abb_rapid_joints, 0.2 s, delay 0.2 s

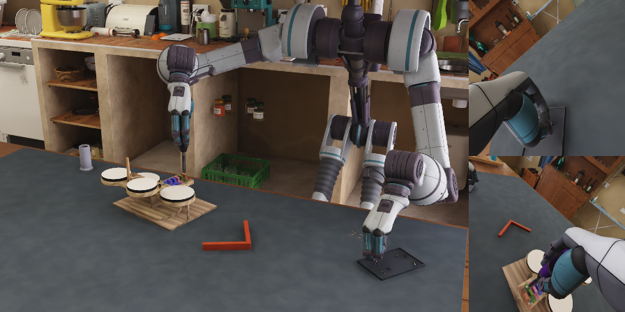R joints 54 67 -16 120 68 -74 16, 646 -370 976, -2 1 -100, 94 34 -2, 25, tips 22 35 153, 33 80 154, 9 81 154. L joints 47 18 -5 106 17 -82 2, 763 268 784, 5 5 -100, -99 12 -5, 0, tips 24 -50 133, 28 -66 135, 9 -54 84. Torso joints 419. Base. Camera 2017 472 1547, -84 -41 -37, -44 90 0
T_ROB_R: MoveAbsJ [53.9,67.4,-15.9,120.3,68.0,-74.4,16.0], vmax, fine, tool0;
T_ROB_R: g_MoveTo 24.6;
T_ROB_R: Set_thumb [22.1,35.4,152.8];
T_ROB_R: Set_index [33.1,79.6,154.4];
T_ROB_R: Set_middle [8.8,81.3,153.7];
T_ROB_L: MoveAbsJ [46.7,18.0,-5.0,106.3,16.7,-82.2,2.5], vmax, fine, tool0;
T_ROB_L: g_MoveTo 0.0;
T_ROB_L: Set_thumb [24.0,-49.7,132.7];
T_ROB_L: Set_index [27.8,-65.5,135.0];
T_ROB_L: Set_middle [9.1,-54.4,84.4];
Set_torso [419.5];
Set_base [0.0,0.0,0.0];

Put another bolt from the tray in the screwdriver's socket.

T_ROB_R: MoveAbsJ [54.0,67.5,-15.8,120.4,68.1,-74.5,16.1], vmax, fine, tool0;
T_ROB_R: g_MoveTo 9.9;
T_ROB_R: Set_thumb [24.1,60.4,144.8];
T_ROB_R: Set_index [31.3,68.5,151.3];
T_ROB_R: Set_middle [8.3,67.3,147.8];
T_ROB_L: MoveAbsJ [48.2,19.1,-11.3,109.5,13.6,-82.2,-1.9], vmax, fine, tool0;
T_ROB_L: Set_thumb [23.9,-51.6,131.7];
T_ROB_L: Set_index [27.7,-64.3,134.0];
T_ROB_L: Set_middle [9.0,-54.4,84.3];
Set_base [-0.2,0.0,0.0];
